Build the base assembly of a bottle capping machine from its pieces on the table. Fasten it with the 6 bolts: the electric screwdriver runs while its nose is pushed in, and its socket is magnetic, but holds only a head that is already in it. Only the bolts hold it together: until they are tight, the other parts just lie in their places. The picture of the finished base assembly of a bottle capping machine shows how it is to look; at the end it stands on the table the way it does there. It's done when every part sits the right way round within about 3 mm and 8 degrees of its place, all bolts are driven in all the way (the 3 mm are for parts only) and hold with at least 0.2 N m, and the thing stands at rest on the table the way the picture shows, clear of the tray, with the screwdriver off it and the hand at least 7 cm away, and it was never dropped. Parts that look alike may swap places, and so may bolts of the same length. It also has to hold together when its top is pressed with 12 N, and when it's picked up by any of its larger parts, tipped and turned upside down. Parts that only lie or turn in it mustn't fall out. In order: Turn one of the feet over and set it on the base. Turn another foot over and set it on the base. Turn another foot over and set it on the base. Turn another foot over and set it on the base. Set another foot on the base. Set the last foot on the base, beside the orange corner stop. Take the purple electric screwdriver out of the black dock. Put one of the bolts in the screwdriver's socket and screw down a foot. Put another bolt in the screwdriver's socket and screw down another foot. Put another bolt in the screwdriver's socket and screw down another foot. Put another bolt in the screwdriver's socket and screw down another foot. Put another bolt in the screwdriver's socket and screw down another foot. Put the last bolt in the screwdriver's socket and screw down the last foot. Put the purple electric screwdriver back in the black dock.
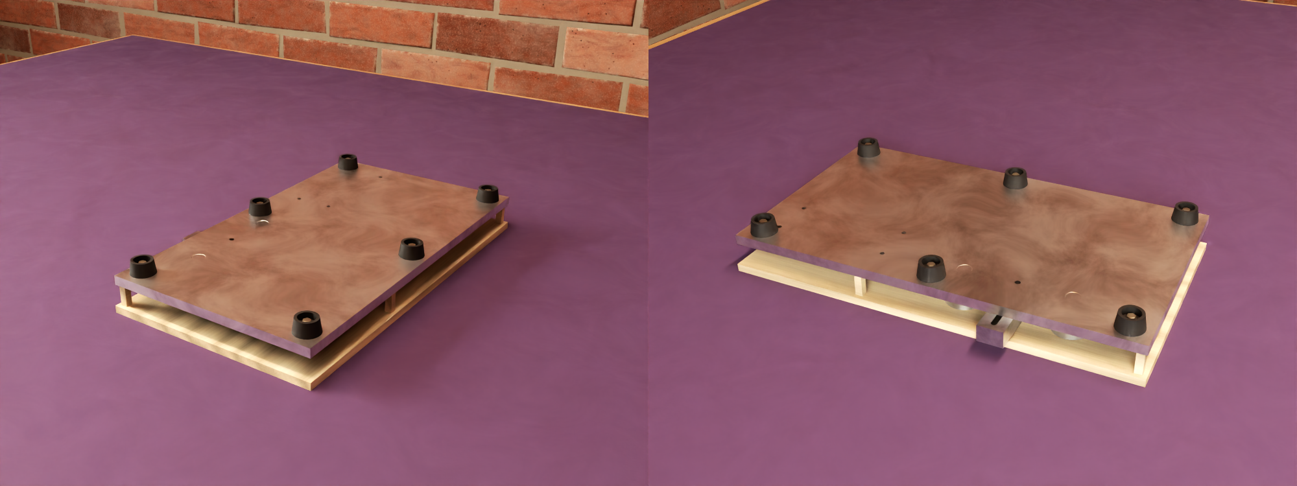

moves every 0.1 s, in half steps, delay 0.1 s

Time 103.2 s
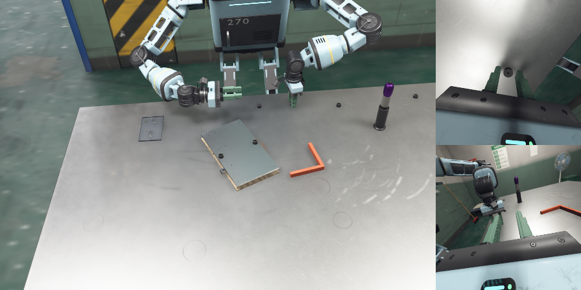C545 R504777599600500502502501400032e400771657 L557817623500600500480500598032e630738638

hold
hold
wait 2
L501500498500500500497
R500500500500500500503
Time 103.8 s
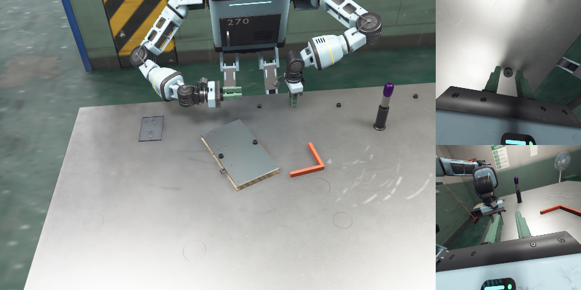C545 R504777599600500502502501400029e400771657 L557817623500600500480500598032e630739638

L500500500500500500497
hold
R500500500500500500497 L500500500500500500497
hold
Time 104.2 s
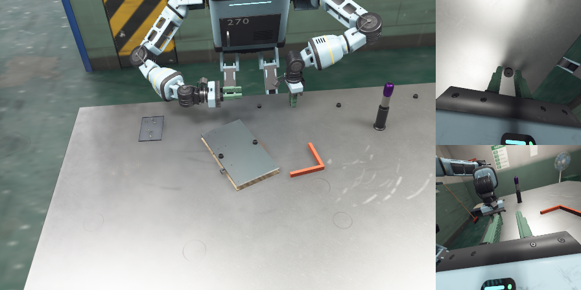C545 R504777599600500502502501400032e400771657 L558817623500600500480500598023e630738638

L500500500500500500497
hold
L500500500500500500497
hold
